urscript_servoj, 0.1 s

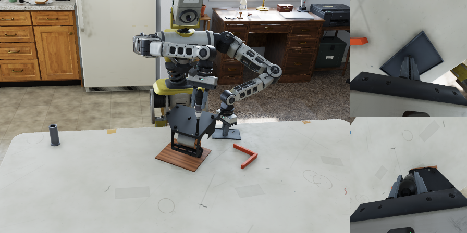R joints 106 1 -94 49 -93 94 -101, 596 -43 340, 26 -17 -95, -54 -84 0, 30. L joints 56 49 -90 117 -122 80 6, 325 180 15, -1 3 -100, -91 -41 0, 2. Torso joints 420. Base. Camera 1886 -377 1037, -85 16 -49, 17 99 3
servoj([1.8519, 0.0184, -1.6475, 0.8489, -1.6232, 1.6417, -1.7704]) # right
rq_move(185) # right
servoj([0.9737, 0.8543, -1.5735, 2.0439, -2.1336, 1.3920, 0.1002]) # left
rq_move(251) # left
set_torso([0.420])
set_base([0.000, 0.000, 0.0000])

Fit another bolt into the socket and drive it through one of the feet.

servoj([1.8509, 0.0193, -1.6530, 0.8491, -1.6313, 1.6368, -1.7704]) # right
rq_move(255) # right
servoj([0.9732, 0.8526, -1.5746, 2.0407, -2.1332, 1.3921, 0.0990]) # left
rq_move(254) # left
